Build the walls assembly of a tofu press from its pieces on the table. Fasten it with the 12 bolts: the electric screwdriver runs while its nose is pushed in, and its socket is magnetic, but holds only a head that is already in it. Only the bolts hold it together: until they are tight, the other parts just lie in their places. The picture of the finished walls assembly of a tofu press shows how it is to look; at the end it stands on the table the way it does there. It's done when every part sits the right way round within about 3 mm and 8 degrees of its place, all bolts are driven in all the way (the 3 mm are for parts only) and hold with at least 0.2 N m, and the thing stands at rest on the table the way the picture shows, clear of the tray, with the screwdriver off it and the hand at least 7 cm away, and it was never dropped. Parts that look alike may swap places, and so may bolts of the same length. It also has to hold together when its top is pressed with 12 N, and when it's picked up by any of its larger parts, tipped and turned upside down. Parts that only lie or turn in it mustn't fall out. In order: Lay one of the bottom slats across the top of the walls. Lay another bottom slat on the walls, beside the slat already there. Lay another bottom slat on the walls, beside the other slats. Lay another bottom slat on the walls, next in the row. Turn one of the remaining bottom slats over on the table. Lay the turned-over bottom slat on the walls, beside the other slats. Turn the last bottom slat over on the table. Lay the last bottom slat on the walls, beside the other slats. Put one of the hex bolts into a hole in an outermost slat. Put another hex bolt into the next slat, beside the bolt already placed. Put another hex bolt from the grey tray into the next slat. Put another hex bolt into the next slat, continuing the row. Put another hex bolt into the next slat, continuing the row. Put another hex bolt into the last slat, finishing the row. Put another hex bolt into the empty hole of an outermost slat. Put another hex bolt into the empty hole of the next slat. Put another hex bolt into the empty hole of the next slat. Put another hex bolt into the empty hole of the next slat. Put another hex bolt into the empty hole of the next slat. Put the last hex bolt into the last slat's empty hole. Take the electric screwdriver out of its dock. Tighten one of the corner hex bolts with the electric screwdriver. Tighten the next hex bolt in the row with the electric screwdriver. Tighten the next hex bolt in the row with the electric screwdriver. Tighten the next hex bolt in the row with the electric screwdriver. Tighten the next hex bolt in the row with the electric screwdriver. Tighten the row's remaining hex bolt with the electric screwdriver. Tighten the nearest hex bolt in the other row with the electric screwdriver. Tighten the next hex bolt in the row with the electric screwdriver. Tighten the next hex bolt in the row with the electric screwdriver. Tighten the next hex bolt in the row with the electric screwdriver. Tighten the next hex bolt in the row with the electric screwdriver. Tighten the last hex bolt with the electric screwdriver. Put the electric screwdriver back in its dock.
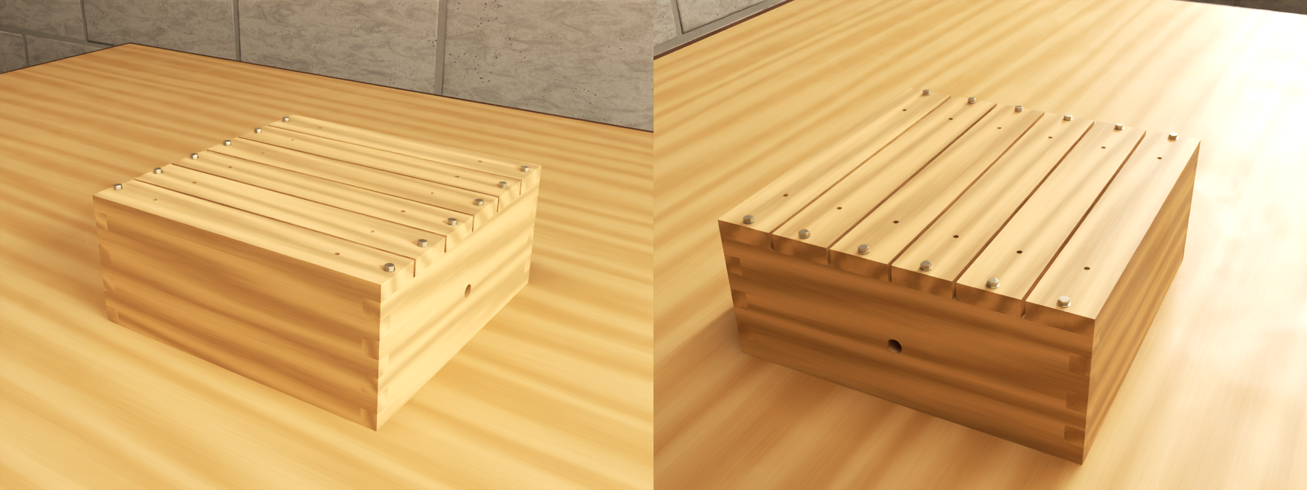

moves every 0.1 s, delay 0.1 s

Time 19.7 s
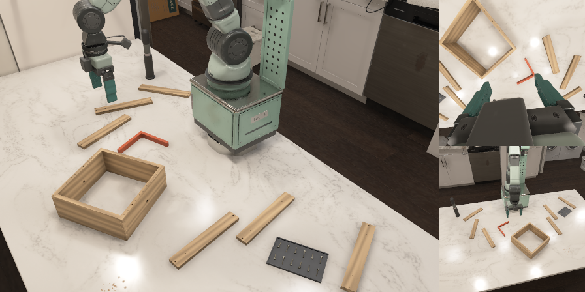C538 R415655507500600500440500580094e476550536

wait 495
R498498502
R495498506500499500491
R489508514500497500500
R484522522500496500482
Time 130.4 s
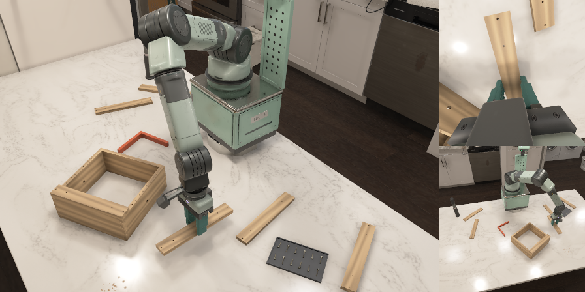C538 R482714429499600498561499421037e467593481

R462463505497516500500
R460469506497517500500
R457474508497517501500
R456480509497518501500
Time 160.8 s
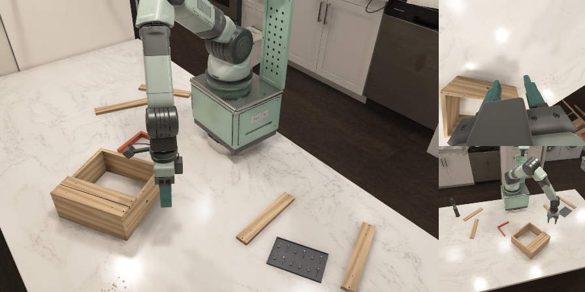C538 R467694435497599488513489401050e465575497

R555504499502486500500
R555507500502485500500
R553512503503486500500
R554516507503486500500
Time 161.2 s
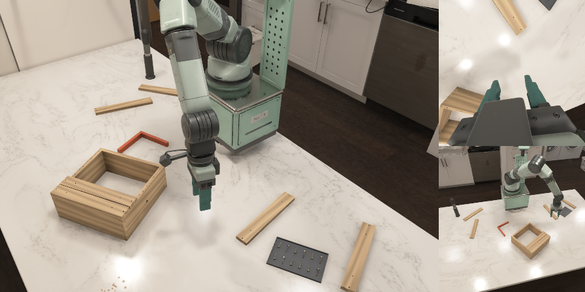C538 R494697434499600492536493407054e478575489

R551520512502486500500
R548523514502486500500
R546526515503486500500
R542527514503486500503
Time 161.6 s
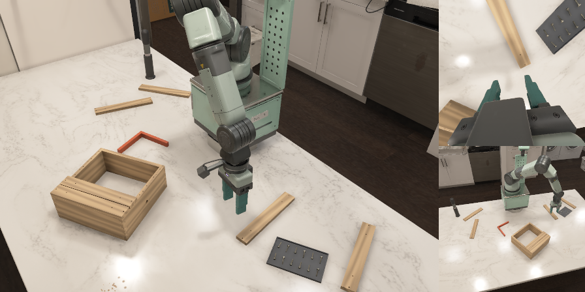C538 R512705439500600495552496415054e487578482

R543529517502486500500
R539528518502488500500
R534526516502489500494
R526523511502491500500
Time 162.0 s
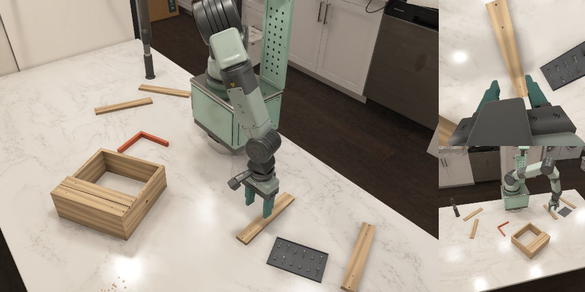C538 R530717446500600499567499426057e500586474

R516518507501494500500
R507513504
R503507501500499500500
hold
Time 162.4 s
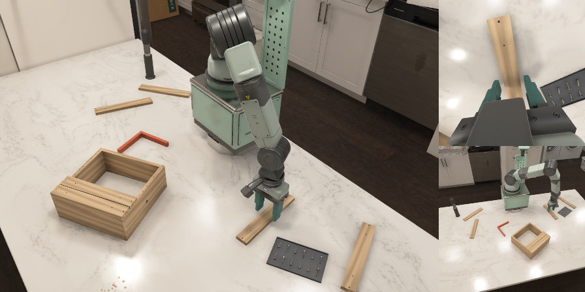C538 R536724448500600500573500431051e507591470

R500499500
hold
hold
hold
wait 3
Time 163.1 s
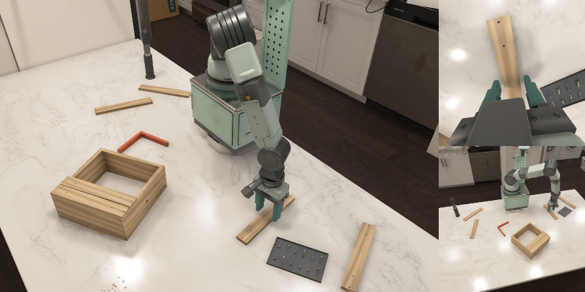C538 R536724448500600500573500432051e507592470

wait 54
R500501500
R499505500
R499509500500500501500
R500509499
R500506499
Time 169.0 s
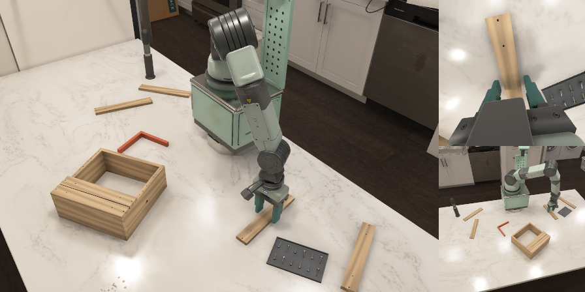C538 R536726448500600500573500431051e508593469

hold
hold
R500500500500500500460
R500500501500500500460
R500500500500500500460
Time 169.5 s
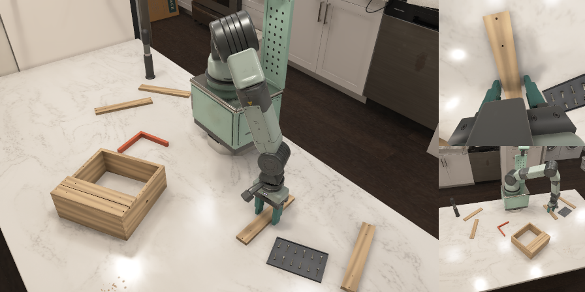C538 R536727448499600500573501431051e509594469

R500500500500500500462
R500500500
hold
hold
hold
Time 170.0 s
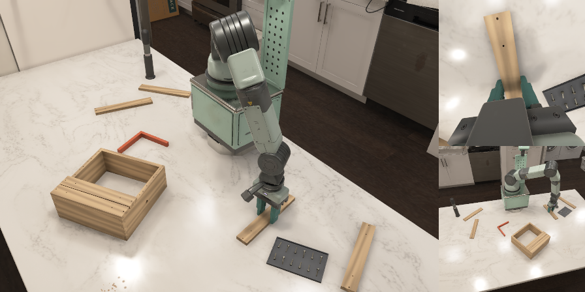C538 R536727448499600500573501432037e509595469

hold
hold
hold
hold
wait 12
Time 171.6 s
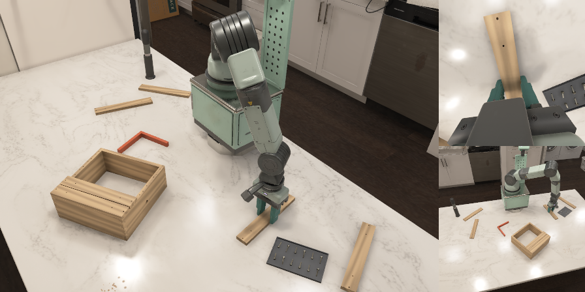C538 R536727448499600500573501431037e509594469

hold
hold
hold
hold
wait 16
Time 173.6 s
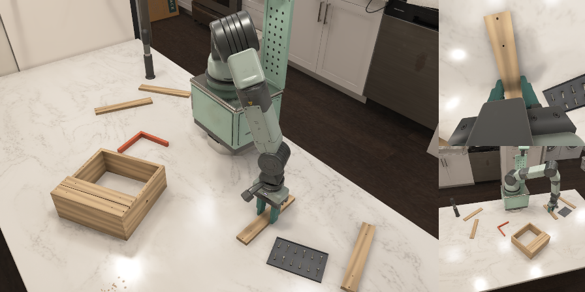C538 R536727448499600500573501431037e509594469

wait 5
R498495501
R496489501499501500500
R488481504499504499500
R478476507500506499500
R469471512500509499500
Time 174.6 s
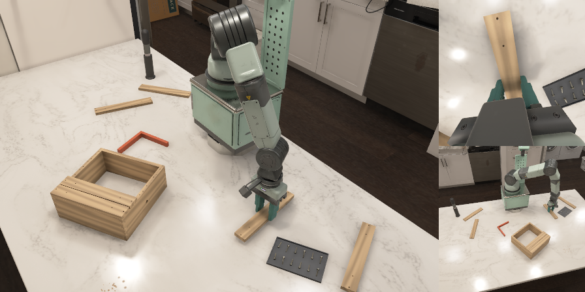C538 R532722449500600499570499429037e505587473

R464470515499511499500
R462469516499512499500
R461469517499513500500
R460471516499515500500
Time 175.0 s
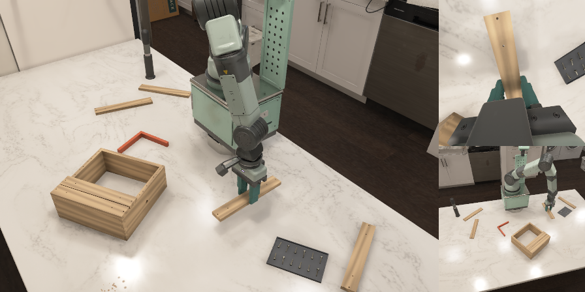C538 R519711455501600498560497420037e497577481

R458475513498516499500
R453480511498517499500
R450485509498518499500
R449491506498518499500
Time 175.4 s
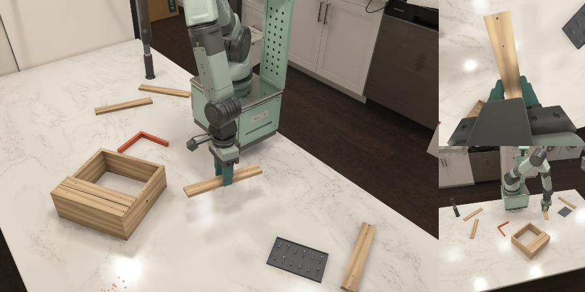C538 R501700461501600494540494408037e485566494

R448496504498518500500
R446498501498518500500
R446499499498518500500
R446501499498517500500
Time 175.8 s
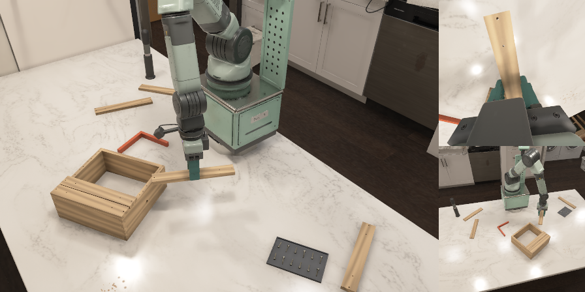C538 R479697463500600491514491401037e473565503

R445503500498516500500
R446503499498514500500
R445502497498514501500
R446501495498513501500
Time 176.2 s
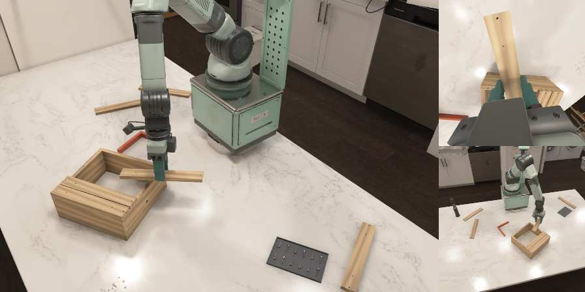C538 R452698463498599488487488402037e457570512

R446501494498513501500
R445501496498512500500
R447502500498511500500
R455504502499509501500
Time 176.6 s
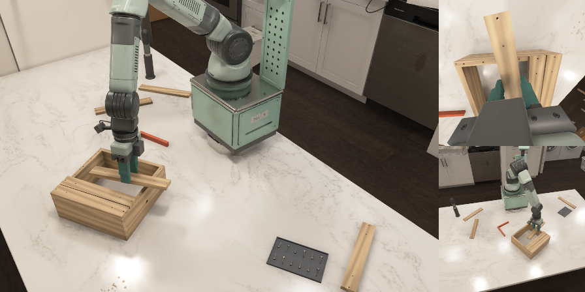C538 R432699462496599486471486405037e449575516

R466507503499507501500
R478509503
R491510502499502500500
R498507500
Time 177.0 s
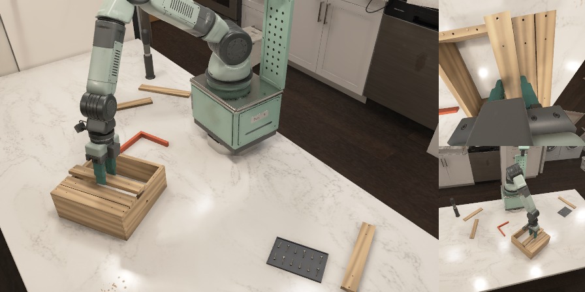C538 R417701463494599486462484409037e442581519

hold
hold
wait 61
R500500501501500500500
R501501501
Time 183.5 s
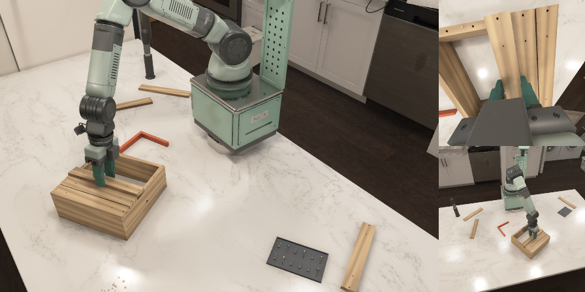C538 R416703463494599485461484409037e442582518

R501502501501500500500
R500503501
R500503500
R500502500
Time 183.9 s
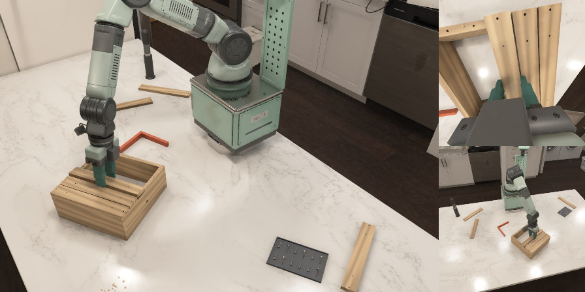C538 R416704464494599486461485409037e442582518

hold
hold
hold
hold
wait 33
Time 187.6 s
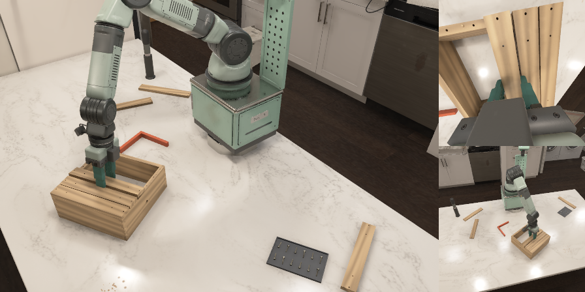C538 R416704464494599487461485409037e442582518

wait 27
R500501499
hold
hold
R500500499
hold
hold
hold
hold
hold
hold
hold
R500500500500500500514
R500500500500500500509
hold
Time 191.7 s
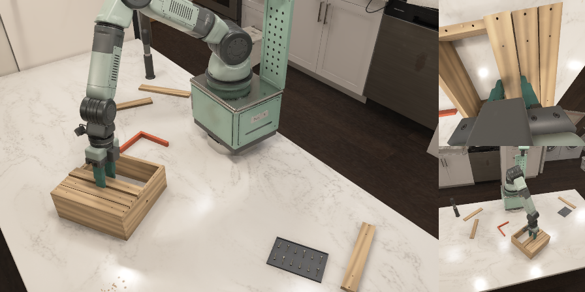C538 R416704463494599487461485409037e442582517

hold
hold
R499500500
R499499500
hold
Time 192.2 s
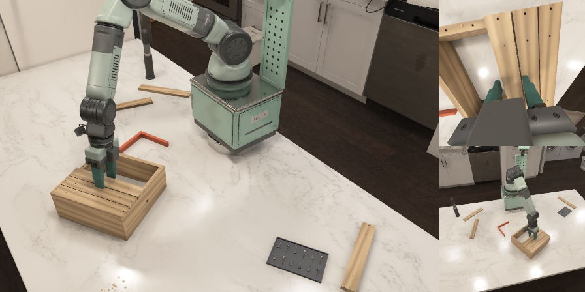C538 R416704463494599487461485409046e442582517

hold
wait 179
R501497499
R505491499500501500500
R513488501500502499500
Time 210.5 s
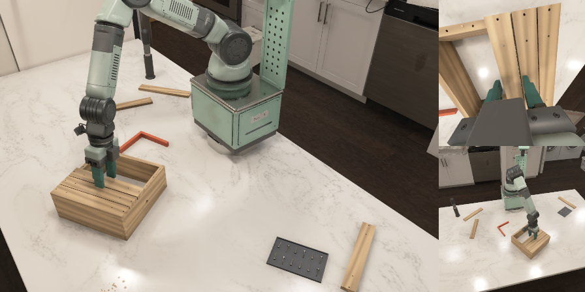C538 R416703463494599487461485409046e442582518

R527488505500504499500
R539489508500506498504
R547489512500508498500
R551489514500509497500
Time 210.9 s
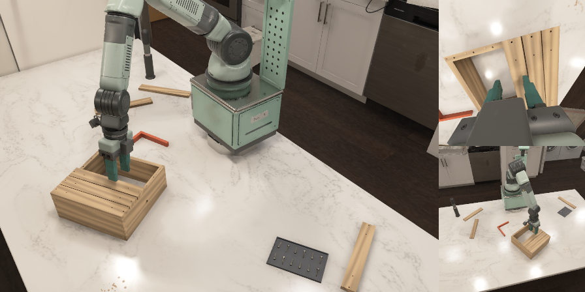C538 R429698466495599487454486412046e449575517

R552491512500511497500
R553493506501513496500
R553494497501516496500
R552495488501518495500
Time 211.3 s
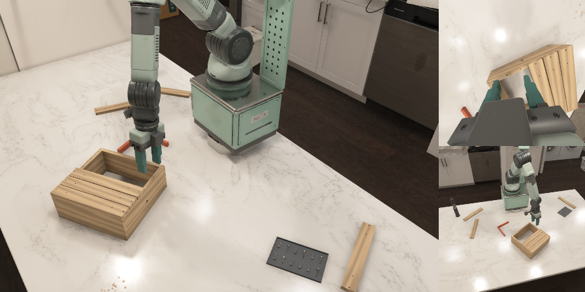C538 R452694469497599488439488422050e463565514

R550497481501518495500
R548498478502519496500
R549499476502519496500
R549499477502519497500
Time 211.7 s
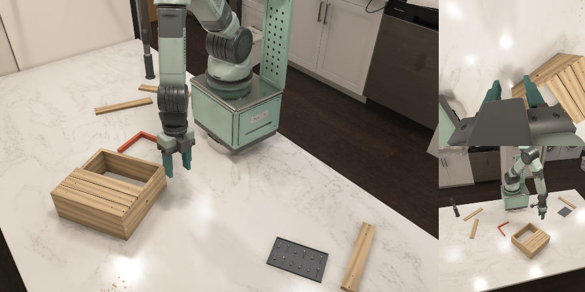C538 R473693460499599490419494441050e477562505

R551500476502519497500
R552499476502518497500
R552499479502518497500
R554499480502518498500
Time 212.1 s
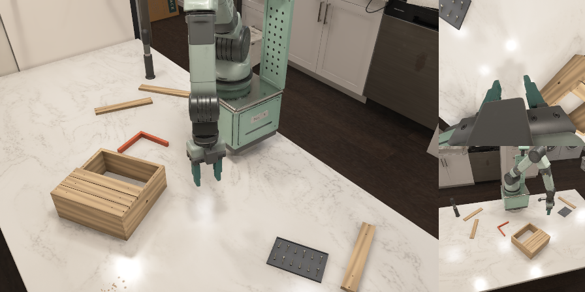C538 R497692449502600493405500469050e495564494

R554501482502518499500
R551502485502517499504
R551502488502517499500
R551502489502516499500
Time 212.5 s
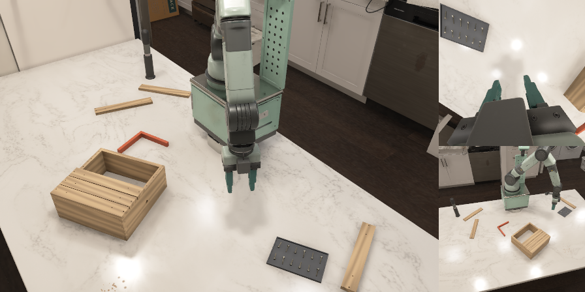C538 R517693442502600495400502492050e508566490

R552505488501515499500
R555509487501515500500
R552512488501514500500
R551514488501513500500
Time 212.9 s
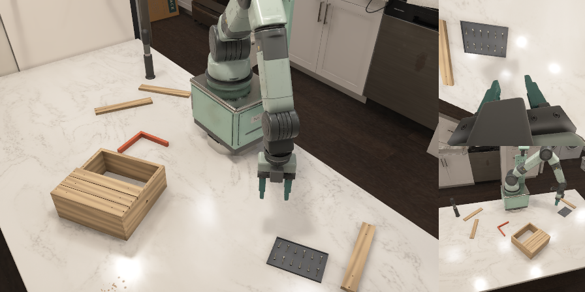C538 R540696437502600497401502514054e524571486

R550514486501513500500
R548515484501512500503
R547519483501510500500
R545523481500508500500
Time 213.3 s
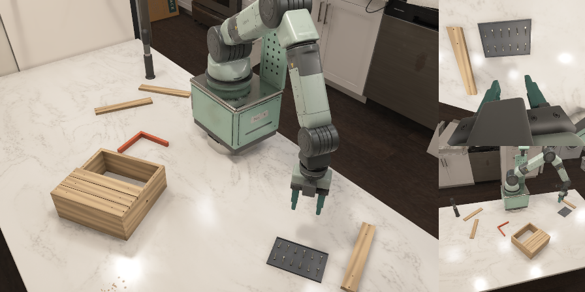C538 R561702430501600499405501533056e539581483

R544527478500507500495
R543528475500507500500
R541526474500506500500
R540523476500505500500
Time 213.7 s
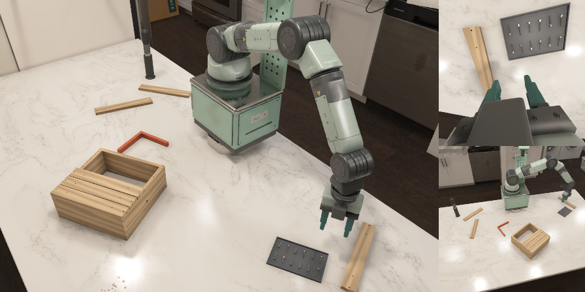C538 R581714419500600500410500544052e554605477

R536521482500505500500
R529519487499504500500
R518516492499502500500
R509512496
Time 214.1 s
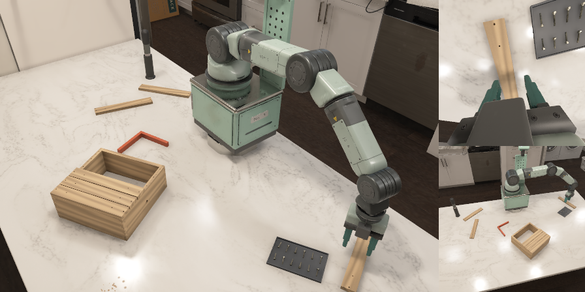C538 R593722413500600500412500548052e559620475

R503505499
hold
R500500500
hold
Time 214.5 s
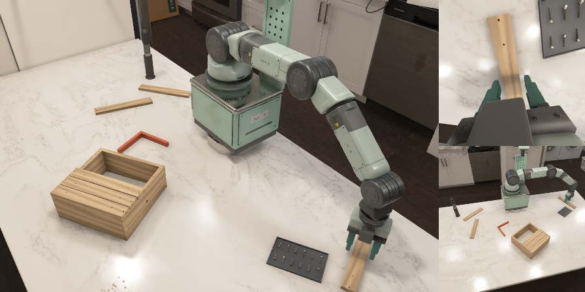C538 R594724413500600500413500549052e560625475

hold
R500500500500501500500
hold
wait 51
R500501499
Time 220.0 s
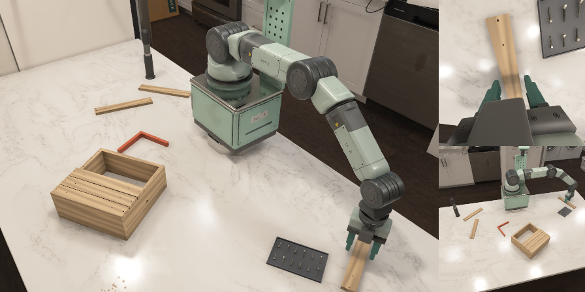C538 R594724413500600500413500549052e560625475

R500504499
R500507499
R500507500
R501506500
